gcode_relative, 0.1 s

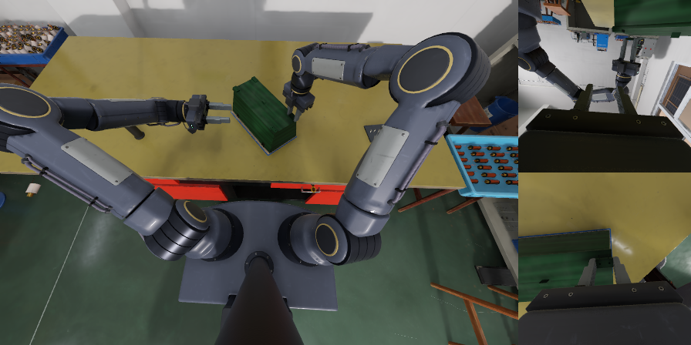R 521 -109 921, 0 0 -100, -78 -63 0, 31. L 430 129 1017, 0 -100 -1, 100 0 0, 43. Base. Camera 31 4 1470, 39 2 -92, 5 -100 0

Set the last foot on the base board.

T1 G91 G1 X1.2 Y-1.9 Z-1.7 A0.0 B0.0 C0.0 S0.0
